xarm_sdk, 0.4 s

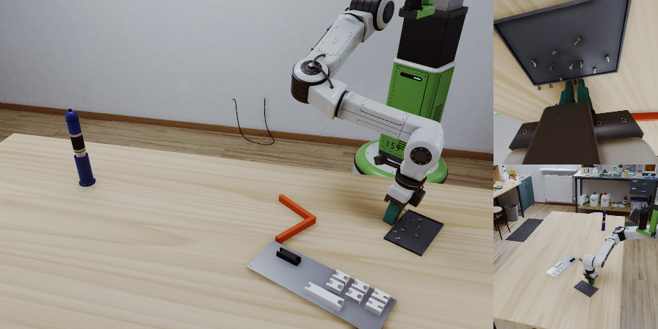R 663 366 14, 2 -17 -98, 99 14 0, 11. Base. Camera 1517 776 721, -56 -64 -53, -75 66 0
arm.set_servo_cartesian([663.4, 365.8, 14.2, -180.0, 10.0, 98.2])
arm.set_gripper_position(100)
base.move(0.0, 0.0, 0.0)

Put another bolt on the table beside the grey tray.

arm.set_servo_cartesian([663.3, 366.3, 23.5, -180.0, 10.0, 98.7])
